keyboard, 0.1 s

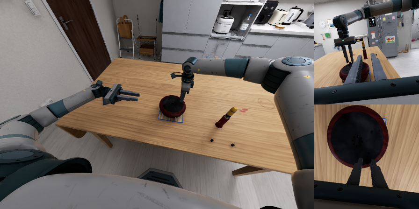R 175 557 499, 0 100 0, 20 0 98, 24. L -120 451 419, 98 -1 -20, -20 0 -98, 26. Base. Camera 1433, 0 78 63, 100 0 0

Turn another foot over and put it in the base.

R> d8 r4 s11 z3
